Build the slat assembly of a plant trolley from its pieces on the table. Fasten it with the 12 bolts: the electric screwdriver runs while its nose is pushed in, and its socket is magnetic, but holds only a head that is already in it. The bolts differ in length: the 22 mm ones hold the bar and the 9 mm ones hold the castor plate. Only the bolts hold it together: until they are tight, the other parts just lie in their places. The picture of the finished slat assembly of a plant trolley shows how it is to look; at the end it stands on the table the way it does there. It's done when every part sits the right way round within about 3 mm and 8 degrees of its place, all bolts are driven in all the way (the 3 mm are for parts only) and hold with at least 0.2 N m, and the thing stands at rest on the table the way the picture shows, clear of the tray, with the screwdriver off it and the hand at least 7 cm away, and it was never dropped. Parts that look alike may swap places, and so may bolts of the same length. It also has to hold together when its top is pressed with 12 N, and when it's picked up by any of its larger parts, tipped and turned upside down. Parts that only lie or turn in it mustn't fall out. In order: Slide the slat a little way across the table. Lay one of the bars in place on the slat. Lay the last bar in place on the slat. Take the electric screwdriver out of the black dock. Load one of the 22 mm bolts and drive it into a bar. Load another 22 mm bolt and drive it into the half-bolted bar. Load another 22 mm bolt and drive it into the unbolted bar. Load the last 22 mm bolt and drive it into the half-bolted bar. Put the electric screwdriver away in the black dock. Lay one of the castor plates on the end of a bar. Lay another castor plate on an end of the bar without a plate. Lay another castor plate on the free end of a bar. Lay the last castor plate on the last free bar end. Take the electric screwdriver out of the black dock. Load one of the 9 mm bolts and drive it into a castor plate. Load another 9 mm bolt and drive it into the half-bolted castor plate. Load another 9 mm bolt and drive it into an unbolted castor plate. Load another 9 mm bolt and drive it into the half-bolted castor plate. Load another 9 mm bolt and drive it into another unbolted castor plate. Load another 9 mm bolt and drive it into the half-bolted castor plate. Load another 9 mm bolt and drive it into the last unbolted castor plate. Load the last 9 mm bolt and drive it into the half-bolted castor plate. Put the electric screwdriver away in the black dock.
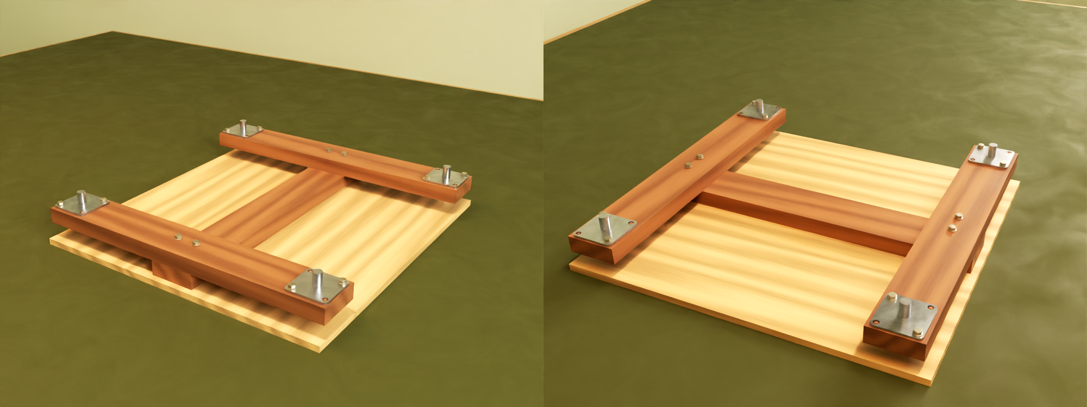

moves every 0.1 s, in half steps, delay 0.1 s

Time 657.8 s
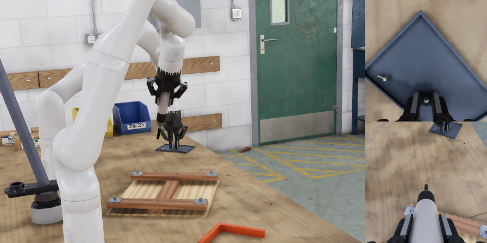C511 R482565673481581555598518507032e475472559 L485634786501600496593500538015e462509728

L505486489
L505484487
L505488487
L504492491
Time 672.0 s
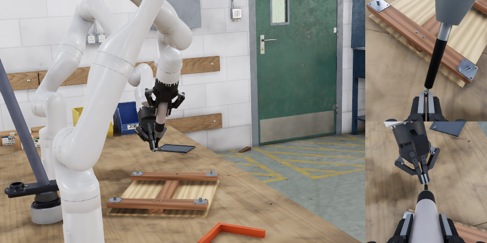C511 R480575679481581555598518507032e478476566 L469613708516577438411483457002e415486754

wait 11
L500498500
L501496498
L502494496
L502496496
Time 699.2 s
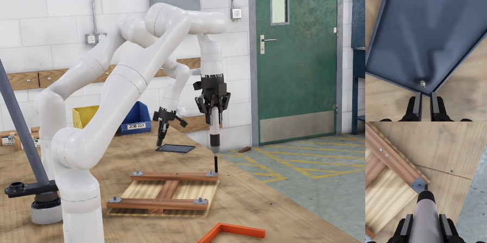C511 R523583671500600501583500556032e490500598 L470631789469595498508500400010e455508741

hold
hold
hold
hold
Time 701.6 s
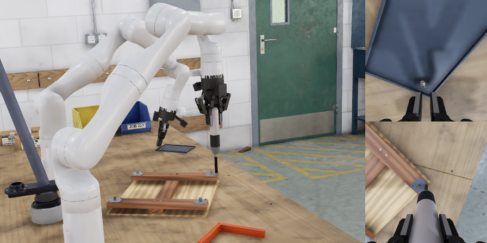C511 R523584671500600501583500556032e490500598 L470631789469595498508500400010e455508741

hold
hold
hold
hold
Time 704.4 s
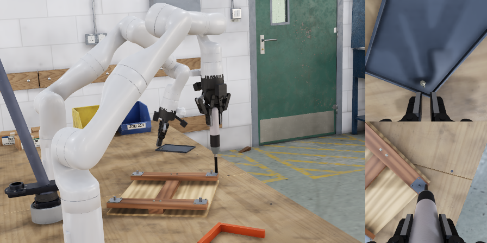C511 R523584671500600501583500556032e490500598 L470631789469595498508500400010e455508741

hold
hold
hold
hold
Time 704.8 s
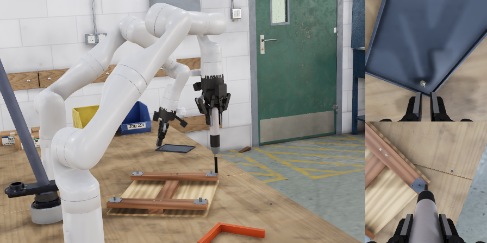C511 R523584671500600501583500556032e490500598 L470631789469595498508500400010e455508741

hold
hold
hold
hold
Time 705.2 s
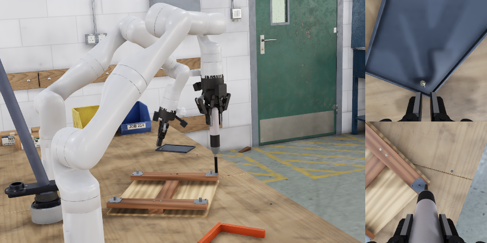C511 R523584671500600501583500556032e490500598 L470631789469595498508500400010e455508741

hold
hold
hold
hold
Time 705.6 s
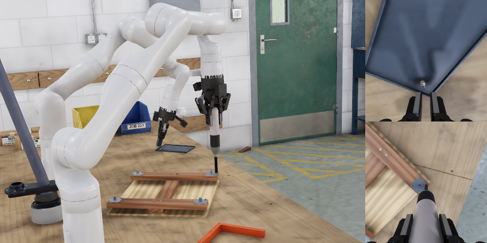C511 R523584671500600501583500556032e490500598 L470631789469595498508500400010e455508741

hold
hold
hold
hold
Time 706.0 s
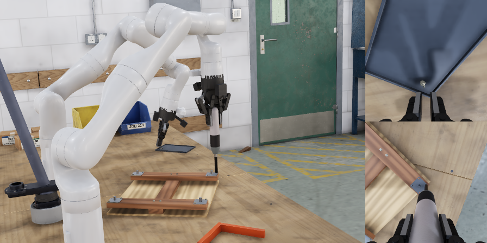C511 R523584671500600501583500556032e490500598 L470631789469595498508500400010e455508741

hold
hold
hold
hold
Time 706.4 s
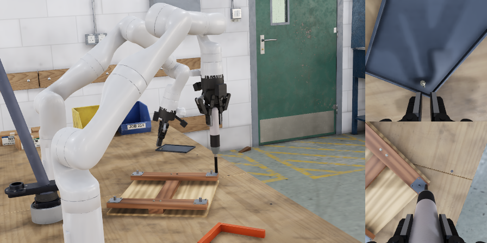C511 R523584671500600501583500556032e490500598 L470631789469595498508500400010e455508741

hold
hold
hold
hold
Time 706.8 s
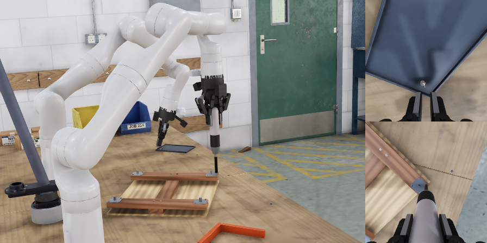C511 R523584671500600501583500556032e490500598 L470631789469595498508500400010e455508741

hold
hold
hold
hold
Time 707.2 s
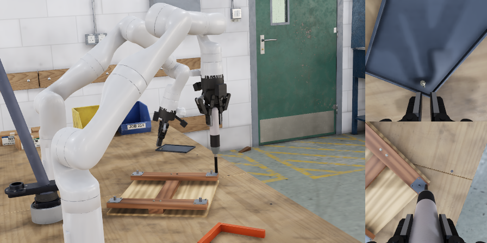C511 R523584671500600501583500556032e490500598 L470631789469595498508500400010e455508741

hold
hold
hold
hold
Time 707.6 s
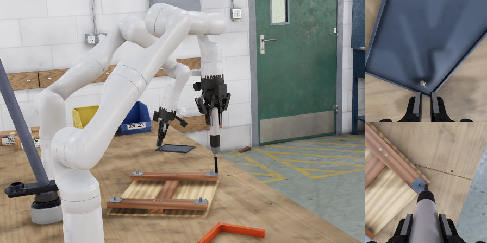C511 R523584671500600501583500556032e490500598 L470631789469595498508500400010e455508741

hold
hold
hold
hold
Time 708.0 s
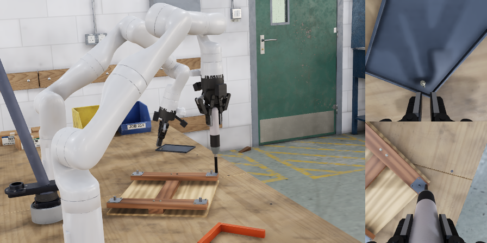C511 R523584671500600501583500556032e490500598 L470631789469595498508500400010e455508741

hold
hold
R498510499 L502500501502498496504
R500504500 L507502503503490488500
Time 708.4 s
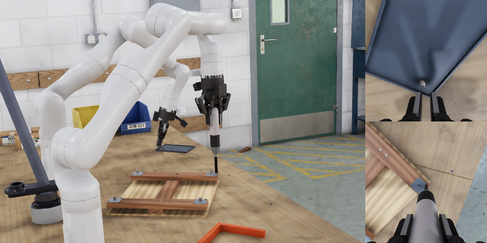C511 R523584671500600501583500556032e490500598 L470631789470595498508500400010e455508741

R499498502499498502500 L512502507504484480500
R500498500499492502500 L512504507504482476500
R500498500499490502500 L513504505504484474500
R500494500500492500500 L513506505504484474500
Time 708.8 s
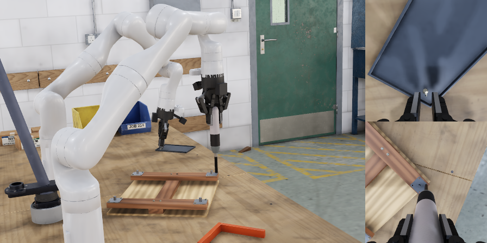C511 R523583672499600501580500560032e491501599 L473632790486599498521501402014e449502742

R500492500 L513506505505486478500
R500490500 L506508502503492488500
R500486500 L500510500
R499484502 L500510500
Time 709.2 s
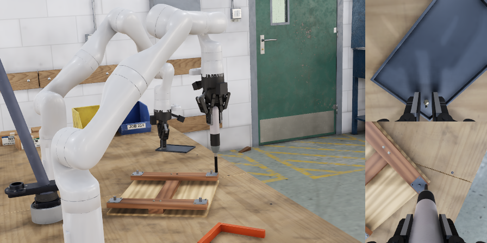C511 R523582671499600501579500561032e491501599 L474633791496600499527500404014e445499744

R497480501 L500508500
R496470500500502500500 L500504500
R485460500506508502500 L500502500500500500493
R461460501515518506500
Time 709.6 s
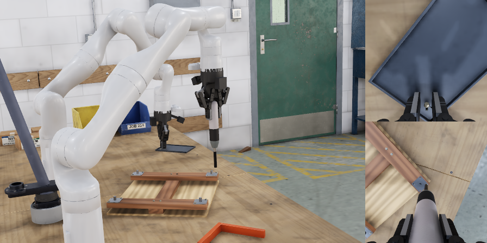C511 R521576672498600502581500559032e489499598 L474634791497600499527500404014e445499744

R443468502524526510500
R432476502527528513500
R431480500526530515500
R428482501527532518500 L498502499500500500497
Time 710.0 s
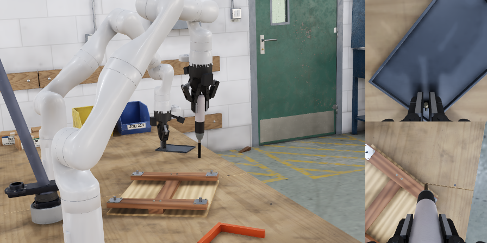C511 R510572672493598519590498544032e486488586 L474634791497600499527500404007e445499744

R428480503527530520500 L502502501
R428480501526530521500 L509500499
R430480502525528523500 L519498501
R433480500523526523500 L523498501
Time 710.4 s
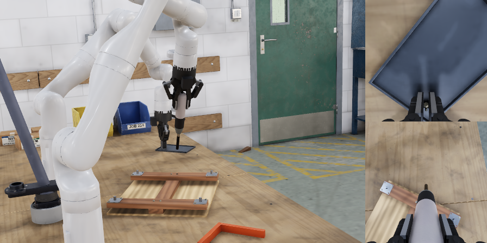C511 R492568673485589543598506520032e478475567 L476634791497600499527500404006e446500744

R441484502519522521500 L518498503
R456486501515518517500 L507500503
R472490499510512513500 L504500502500500500508
hold
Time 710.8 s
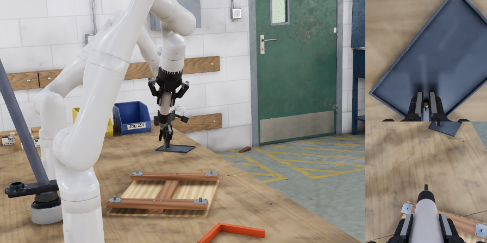C511 R483565673482582554598516508032e474472561 L478634791496600499527500404006e447501744

hold
R502498501
hold
L500500500
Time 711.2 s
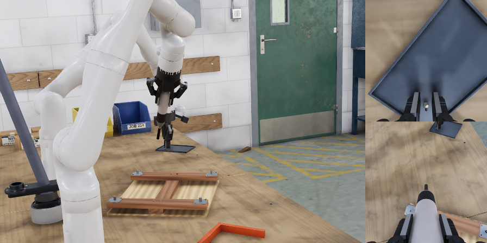C511 R482565672481582555598518507032e474472559 L478634791496600499527500404014e447501744

L496498498
L486490497
L481484494
R500498500 L478482495
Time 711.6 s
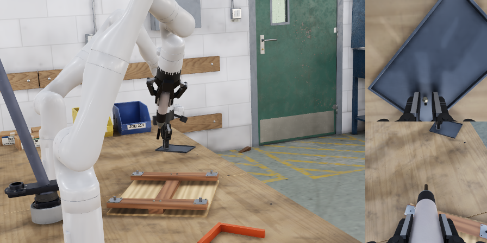C511 R482565673481582555598518508032e474472559 L476632791497600499527500404014e445499743

L479490493
hold
hold
L501500498
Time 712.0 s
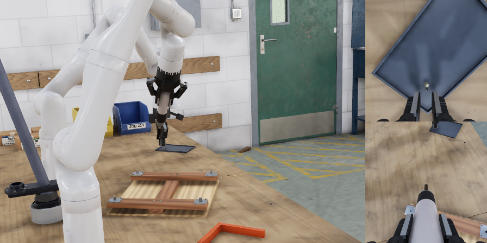C511 R482565673481582555598518508032e474472559 L473631790497600499527500404014e444497743

hold
hold
hold
R500498500502500501500
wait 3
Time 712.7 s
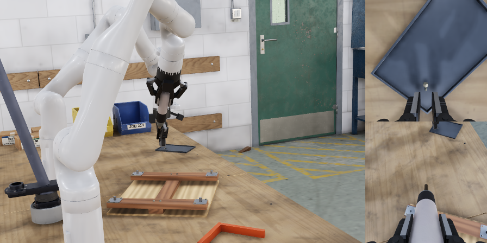C511 R482565673481581555598518508032e474472559 L473631790496600499527500404014e444497743

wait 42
L500500500500500500496
L500504500500498500500
L499508502500496500500
L498514499500496500500
L500512500
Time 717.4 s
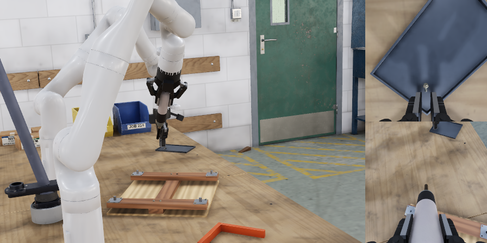C511 R482565673481581555598518508032e474472559 L473632790496600499528500404010e444498743

L500510500
L502508501
hold
L500502500
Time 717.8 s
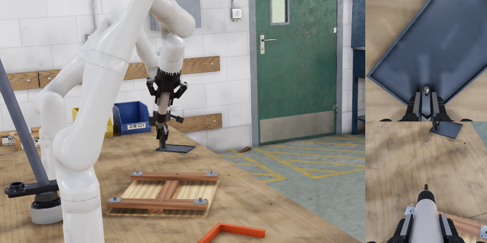C511 R482565673481581555598518508032e474472559 L473634790496600499529500404010e445499744

L500502500500500500495
L500502500500500500495
L500502500500500500495
hold
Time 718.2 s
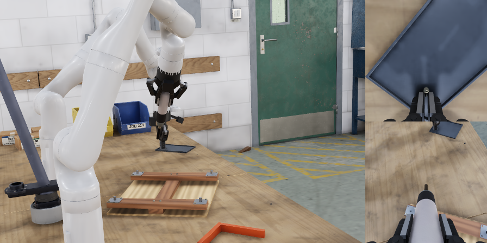C511 R482565673481581555598518508032e474472559 L473634790497600499529500404002e445499744

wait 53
L500500500
L499484497
L500462496498502499500
L501442477493514497500
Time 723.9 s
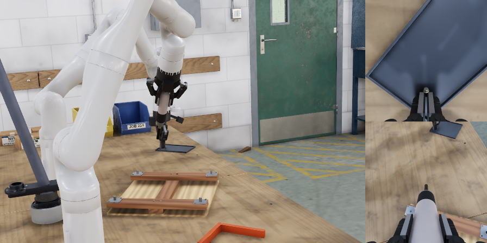C511 R482565673481581555598518508032e474472559 L473633790496600499529500404002e445498743

L496440451487526495500e461458484
L494454426482536492500
L492472414479542489500
L490484409477546486500
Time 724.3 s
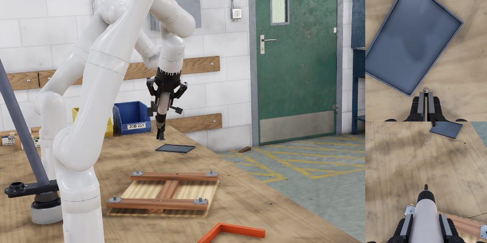C511 R482565673481581555598518508032e474472559 L473621780500600491512491401002e437490740

L492484408476548484500
L494484409477546482500
L492484408476544479500
L492482408477544477500
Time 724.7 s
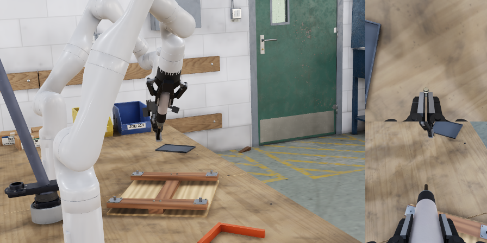C511 R482565673481581555598518508032e474472559 L471618760505596474476476406002e427485742

L492482408478544476500
L492482408478544474500
L492484410479542472500
L494484409480540470500
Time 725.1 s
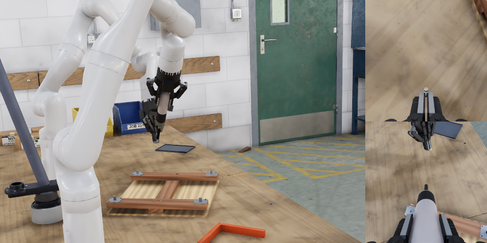C511 R482565673481581555598518508032e474472559 L469614738510589455438470427002e416482747

L494484409481538468500e474502522
L496492410484536470500
L501500414485530472500
L504512428490518483500
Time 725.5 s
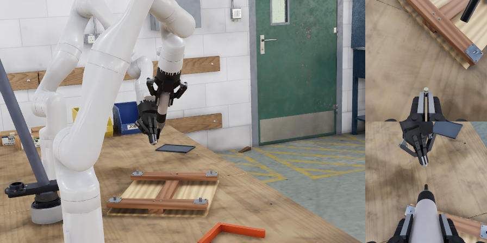C511 R482565673481581555598518508032e474472559 L468611720514581443417478448002e413483750

L506518453494506493500
L507514473
L504506491498500499500
hold
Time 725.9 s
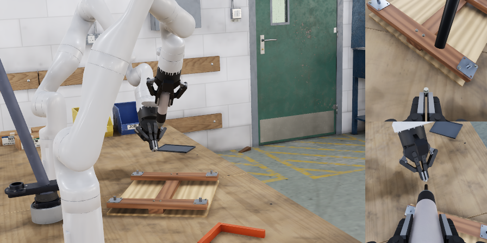C511 R482565673481581555598518508032e474472559 L469614709515577438411483457002e415486754

L499500502
hold
hold
hold
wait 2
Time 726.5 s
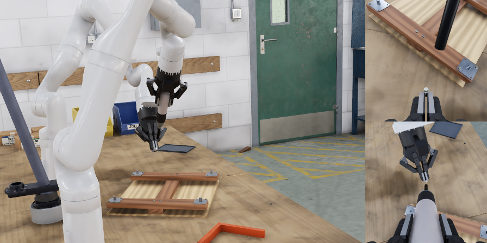C511 R482565673481581555598518508032e474472559 L469614709515576437411483457002e415486754

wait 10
R499502502
R496514509
R493526517
R492528518
R495524517
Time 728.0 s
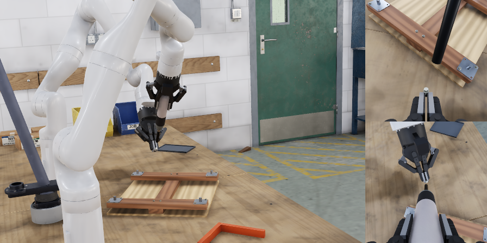C511 R481570676481581555598518508032e476474563 L469614709515577437411483457002e415486754

R496520516
R495516511
R496510509
R498506506
